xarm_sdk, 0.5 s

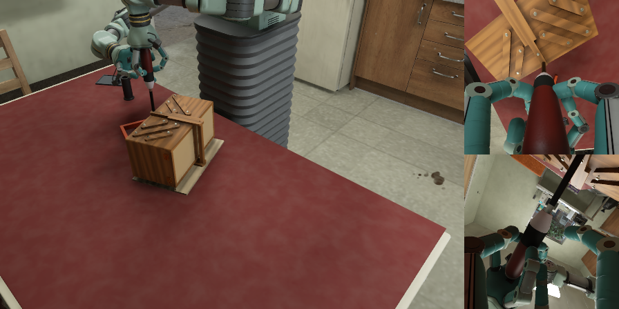R 562 46 314, 0 99 -10, -100 0 0, 70, tips 0 -43 147, 37 22 146, -37 22 147. L 571 73 321, 0 3 -100, 94 34 1, 25, tips 0 23 131, 18 -9 131, -17 -8 131. Base. Camera 1199 1000 835, -58 -54 -61, -67 74 -1
right.set_servo_cartesian([561.7, 45.8, 314.1, -178.2, 84.1, -88.4])
right.set_gripper_position(420)
right.move_thumb(0.0, -42.9, 146.7)
right.move_index(37.3, 21.6, 146.5)
right.move_middle(-37.4, 21.9, 146.8)
left.set_servo_cartesian([570.9, 72.7, 321.5, 179.4, -1.5, 109.7])
left.set_gripper_position(150)
left.move_thumb(0.0, 22.7, 131.3)
left.move_index(17.7, -8.9, 131.4)
left.move_middle(-17.2, -8.2, 131.2)
base.move(0.0, 0.0, 0.0)

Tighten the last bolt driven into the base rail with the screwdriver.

right.set_servo_cartesian([562.2, 72.2, 302.4, -178.9, 84.2, -89.0])
right.set_gripper_position(374)
right.move_thumb(0.0, -40.5, 146.8)
right.move_index(33.7, 19.1, 146.6)
right.move_middle(-36.1, 21.0, 147.0)
left.set_servo_cartesian([571.0, 72.1, 317.3, 179.6, -1.5, 109.7])
left.set_gripper_position(62)
left.move_thumb(0.0, 6.7, 120.4)
left.move_index(-0.4, 5.0, 115.4)
left.move_middle(-2.3, -0.1, 120.3)
base.move(0.0, 0.1, 0.0)
